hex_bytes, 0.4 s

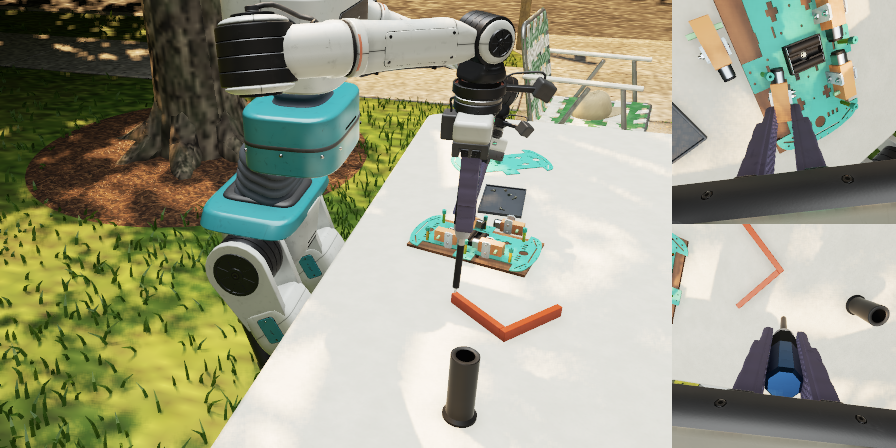R 185 436 835, -1 100 0, -28 0 -96, 28. L 260 614 1208, -26 92 -28, -61 -38 -69, 18. Base. Camera 658, -1 47 88, 100 1 0

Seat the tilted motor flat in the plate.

800800800800800800DC77FD8147F38547F87ECFEA800800800
